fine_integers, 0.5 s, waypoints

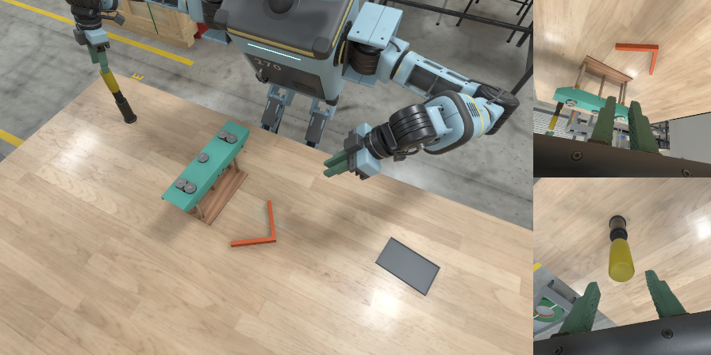R 393 -505 250, 21 -7 -97, 34 94 0, 58. L 454 289 265, 23 -61 -76, 94 34 1, 17. Base. Camera 904 369 901, -47 -27 -84, -46 89 -2
39294,-50469,24992,5067,28711,-516,5761,45363,28942,26514,14418,20467,-5211,1708,0,0,0

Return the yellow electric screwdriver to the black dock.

39230,-50381,26874,5073,28724,-546,5761,45364,28934,26516,14420,20463,-5211,1708,2,12,0
